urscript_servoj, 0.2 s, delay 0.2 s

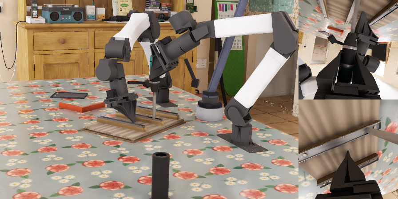R joints 43 37 79 57 74 18, 320 28 30, -10 29 -95, -43 85 31, 0. L joints 51 -32 131 23 90 0, 256 54 182, 52 -66 -54, 78 62 0, 34. Camera 938 1542 473, -40 -89 -22, -92 40 2
servoj([0.7553, 0.6385, 1.3708, 0.9994, 1.2865, 0.3132]) # right
rq_move(255) # right
servoj([0.8949, -0.5584, 2.2859, 0.4089, 1.5649, -0.0014]) # left
rq_move(138) # left

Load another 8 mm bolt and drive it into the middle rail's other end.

servoj([0.7552, 0.6394, 1.3726, 0.9978, 1.2907, 0.3128]) # right
rq_move(173) # left
